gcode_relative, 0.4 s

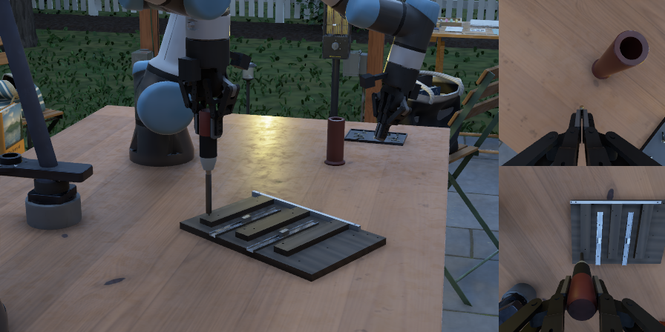R 290 38 959, 0 0 -100, 87 -50 0, 31. L 559 496 843, -25 -13 -96, -62 78 6, 2. Camera 687 -1263 1324, -23 92 -31, 97 24 0

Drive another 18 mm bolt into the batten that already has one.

T1 G91 G1 X0.1 Y-0.7 Z-1.3 A0.0 B0.0 C0.0 S10.0
T2 G91 G1 X13.3 Y-88.7 Z4.9 A-4.7 B6.3 C-2.3 S0.0
